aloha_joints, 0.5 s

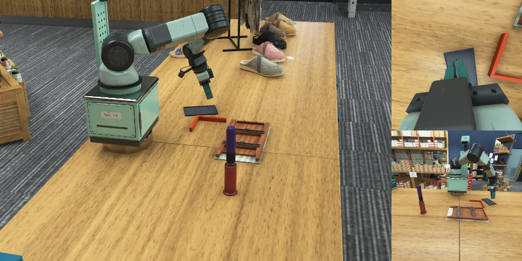R joints -21 73 59 113 76 -62 -62, 247 388 73, 28 10 -95, 34 -94 0, 10. Camera 688 -1697 901, -21 88 -43, 97 23 -1
[-0.375, 1.279, 1.027, 1.967, 1.335, -1.087, -1.083, 0.11]

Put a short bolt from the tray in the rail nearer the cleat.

[-0.626, 1.360, 0.815, 2.064, 0.848, -1.479, -0.537, 0.11]
